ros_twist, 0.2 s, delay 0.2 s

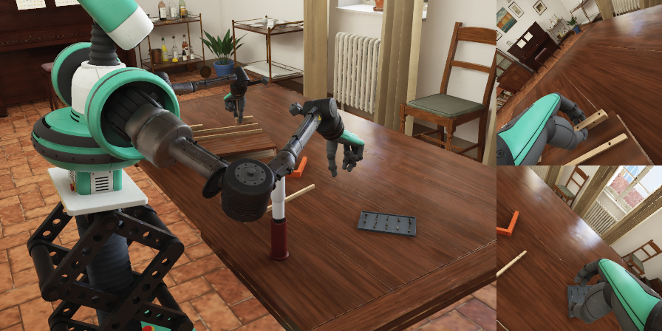R 559 -286 153, 1 1 -100, 98 17 1, 36, tips 14 21 124, 23 72 126, 6 72 126, -10 41 66, -21 39 59. L 663 462 70, -1 1 -100, -25 -97 -1, 8, tips 15 -35 124, 24 -57 126, 6 -58 125, -10 -42 57, -21 -41 52. Base. Camera -224 -1186 706, 44 80 -41, 86 -50 -4

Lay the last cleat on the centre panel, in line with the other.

right_twist: {linear: {x: 0.000, y: 0.000, z: 0.000}, angular: {x: 0.00, y: 0.00, z: 0.00}}
right_gripper: {position: 0.036}
right_thumb: {thumb_x: 0.000, thumb_y: 0.000, thumb_z: 0.000}
right_index: {index_x: 0.000, index_y: 0.000, index_z: 0.000}
right_middle: {middle_x: 0.000, middle_y: 0.000, middle_z: 0.000}
right_ring: {ring_x: 0.000, ring_y: 0.000, ring_z: 0.000}
right_little: {little_x: 0.000, little_y: 0.000, little_z: 0.000}
left_twist: {linear: {x: -0.005, y: -0.003, z: -0.022}, angular: {x: 0.03, y: -0.05, z: 0.04}}
left_gripper: {position: 0.000}
left_thumb: {thumb_x: 0.000, thumb_y: 0.000, thumb_z: 0.000}
left_index: {index_x: 0.000, index_y: 0.000, index_z: 0.000}
left_middle: {middle_x: 0.000, middle_y: 0.000, middle_z: 0.000}
left_ring: {ring_x: 0.000, ring_y: 0.000, ring_z: 0.000}
left_little: {little_x: 0.000, little_y: 0.000, little_z: 0.000}
cmd_vel: {linear: {x: 0.000, y: 0.000}, angular: {z: 0.00}}
